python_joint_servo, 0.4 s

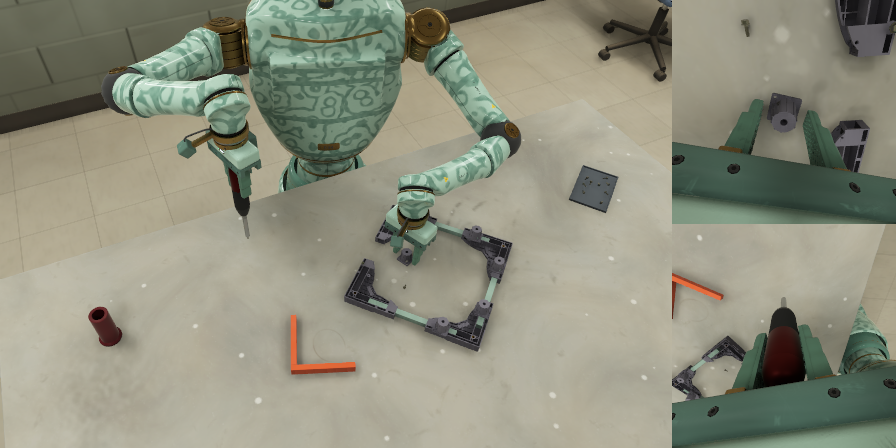R joints 114 39 -78 96 152 -137 -17, 521 -199 282, 0 0 -100, -80 -60 0, 32. L joints 71 34 -68 99 105 -118 -127, 512 163 21, 0 0 -100, -71 -70 0, 44. Torso joints 229. Base. Camera 1340 -66 1086, -66 5 -75, 7 100 0
right.servo_j([1.982, 0.687, -1.367, 1.669, 2.659, -2.389, -0.290])
right.gripper.move(0.032)
left.servo_j([1.237, 0.595, -1.186, 1.728, 1.824, -2.068, -2.216])
left.gripper.move(0.044)
torso.move(0.229)
base.move(0.000, 0.000, 0.000)

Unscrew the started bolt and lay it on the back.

right.servo_j([1.985, 0.687, -1.368, 1.668, 2.662, -2.390, -0.289])
right.gripper.move(0.000)
left.servo_j([1.293, 0.610, -1.195, 1.755, 1.900, -2.106, -2.171])
